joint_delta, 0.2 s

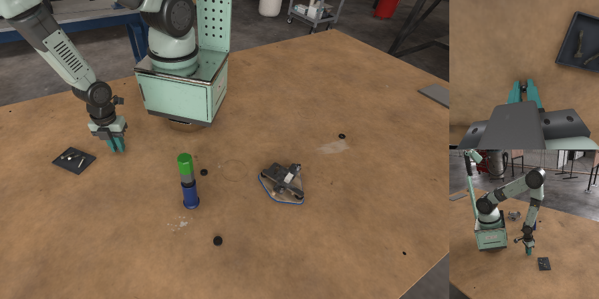R joints 25 54 -3 140 -11 -15 -32, 244 -162 17, 1 0 -100, 28 -96 0, 16. Camera 656 319 605, -65 -16 -75, -27 96 3

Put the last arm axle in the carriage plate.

R489476508494508530509484
